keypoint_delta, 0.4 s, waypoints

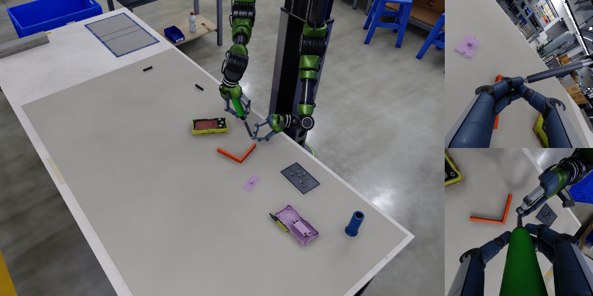R 76 1008 1153, 39 91 -18, 89 -41 -17, 19, tips 0 -18 144, 12 18 145, -12 19 146. L 141 1131 1136, -83 31 -47, -54 -67 51, 0, tips 0 1 142, 12 -1 144, -12 0 144. Base. Camera 1995, 0 73 69, 100 0 0

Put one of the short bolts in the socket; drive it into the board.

R501500500514495504483506496t500528485i500479491m500475489 L500500500497496502502502497t500479485i500518489m500517490 B500500500
